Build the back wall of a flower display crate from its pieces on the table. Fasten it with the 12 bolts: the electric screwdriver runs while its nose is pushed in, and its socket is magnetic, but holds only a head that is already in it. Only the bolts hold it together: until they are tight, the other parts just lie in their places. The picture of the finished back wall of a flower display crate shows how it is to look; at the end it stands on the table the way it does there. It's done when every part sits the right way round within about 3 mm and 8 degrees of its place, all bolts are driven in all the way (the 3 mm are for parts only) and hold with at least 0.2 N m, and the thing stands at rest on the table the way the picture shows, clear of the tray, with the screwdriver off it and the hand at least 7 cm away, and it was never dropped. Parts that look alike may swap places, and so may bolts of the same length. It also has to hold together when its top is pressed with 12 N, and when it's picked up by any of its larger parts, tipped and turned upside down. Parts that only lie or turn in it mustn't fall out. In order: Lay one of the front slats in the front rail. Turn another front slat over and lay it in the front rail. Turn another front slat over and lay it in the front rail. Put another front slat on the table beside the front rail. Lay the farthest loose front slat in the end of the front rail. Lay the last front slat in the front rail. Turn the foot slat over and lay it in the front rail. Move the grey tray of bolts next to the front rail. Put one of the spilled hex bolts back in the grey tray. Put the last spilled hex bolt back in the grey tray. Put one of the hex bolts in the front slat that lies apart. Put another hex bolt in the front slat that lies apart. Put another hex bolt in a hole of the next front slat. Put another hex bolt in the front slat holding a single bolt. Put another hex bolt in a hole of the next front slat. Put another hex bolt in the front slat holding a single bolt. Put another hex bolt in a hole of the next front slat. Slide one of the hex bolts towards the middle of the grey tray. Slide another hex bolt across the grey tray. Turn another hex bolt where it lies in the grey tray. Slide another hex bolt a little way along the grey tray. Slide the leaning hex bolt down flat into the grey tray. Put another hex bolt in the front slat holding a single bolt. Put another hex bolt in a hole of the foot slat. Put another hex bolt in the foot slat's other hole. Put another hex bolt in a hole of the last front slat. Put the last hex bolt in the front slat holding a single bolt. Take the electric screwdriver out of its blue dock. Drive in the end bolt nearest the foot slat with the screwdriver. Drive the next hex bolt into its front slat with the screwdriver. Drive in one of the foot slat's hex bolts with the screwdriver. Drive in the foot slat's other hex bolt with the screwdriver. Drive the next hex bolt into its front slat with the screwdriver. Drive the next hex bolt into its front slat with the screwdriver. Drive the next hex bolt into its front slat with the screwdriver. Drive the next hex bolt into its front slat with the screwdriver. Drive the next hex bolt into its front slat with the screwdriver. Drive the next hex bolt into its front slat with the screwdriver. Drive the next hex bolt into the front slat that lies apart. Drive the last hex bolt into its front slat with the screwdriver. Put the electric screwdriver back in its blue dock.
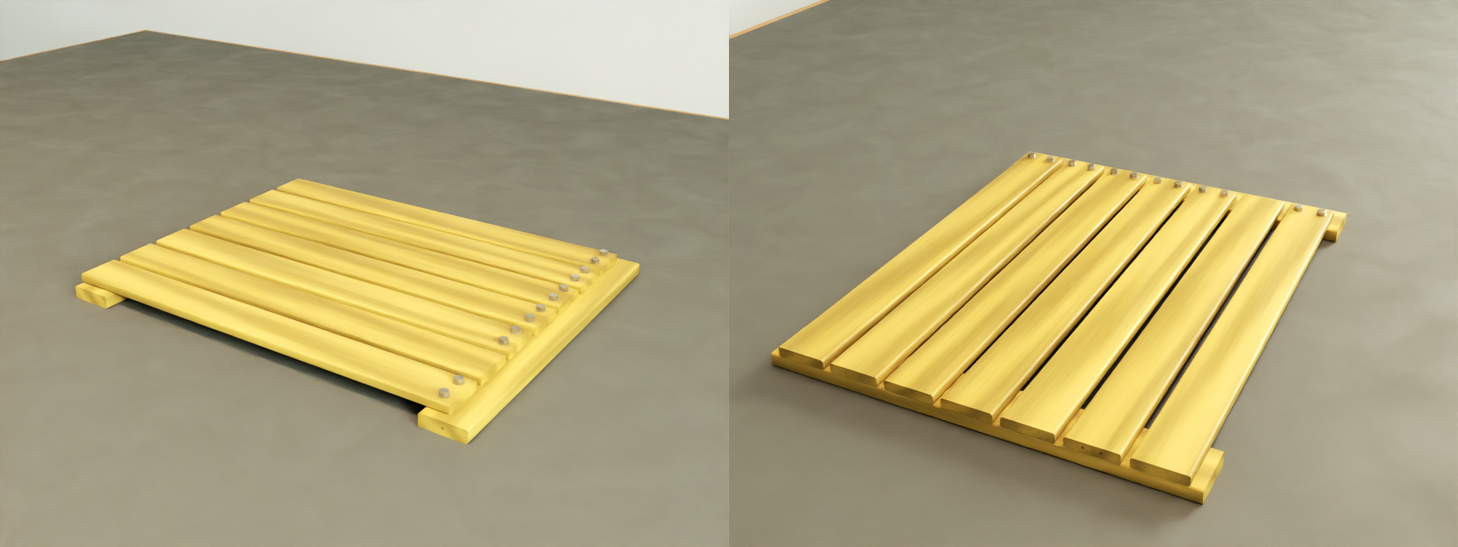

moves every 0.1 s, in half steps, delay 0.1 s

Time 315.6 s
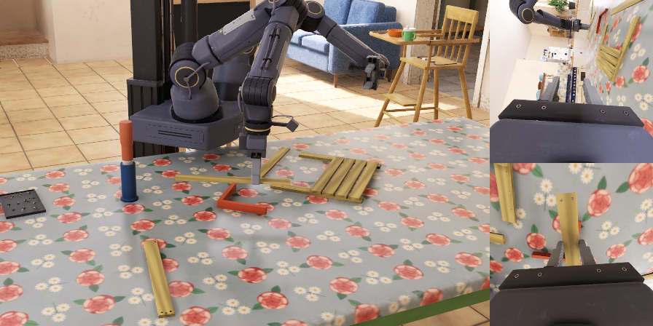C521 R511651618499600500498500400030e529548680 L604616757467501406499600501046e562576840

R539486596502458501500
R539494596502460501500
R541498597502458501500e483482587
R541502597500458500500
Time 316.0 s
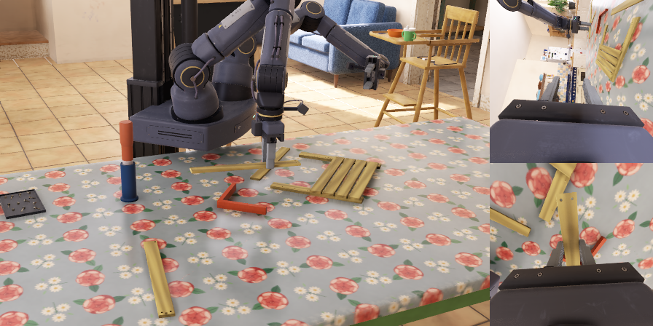C521 R520649638499600500528500404030e526542699 L604616757467501406499600501046e562576840

R539504598501458498500
R539508596501460498500e476494577
R539512596502460501500
R537518594502460501500
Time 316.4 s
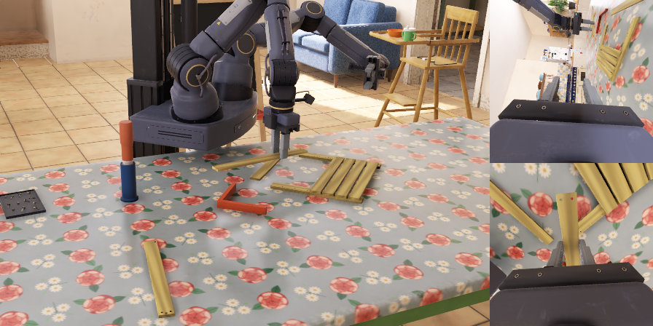C521 R529649658500600500556500417030e520539716 L604616757467501406499600501046e562576840

R536520593501458498500
R536524593501458498500e480510557
R537526589500460500500
R537528582500464500500
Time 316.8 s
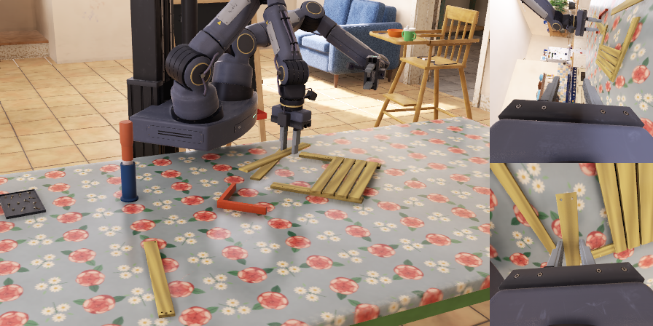C521 R537654679499600500578501438030e516540730 L604616757467501406499600501046e562576840

R536528573501468498500
R529528558503474500500
R521530543501480498500
R509528524501488498500e511522513
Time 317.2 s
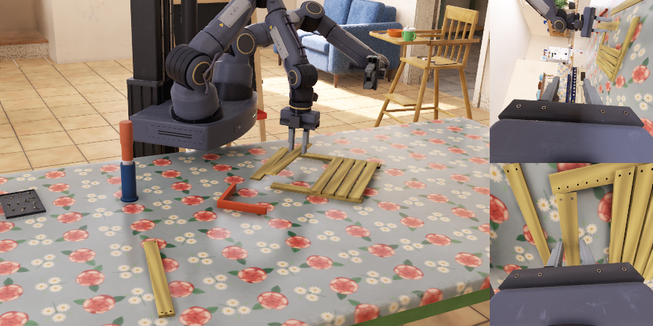C521 R544660694499600500591501458030e514544738 L604616757467501406499600501046e562576840

R505524511
R499516502
R498510499500500500500
hold
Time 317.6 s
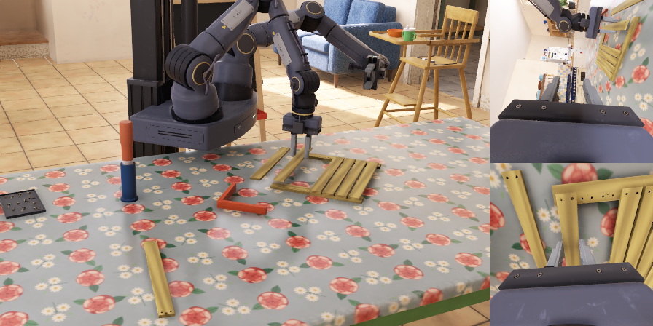C521 R546665698499600500593501463030e516547739 L604616757467501406499600501046e562576840

R498502499
hold
hold
hold
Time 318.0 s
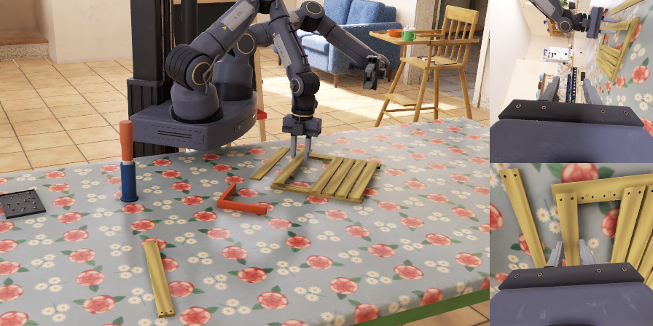C521 R546666698499600500593501463030e517548739 L604616757467501406499600501046e562576840

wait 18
R497500500
R497502500
R496506502
R496508502
R496508499
R497506498
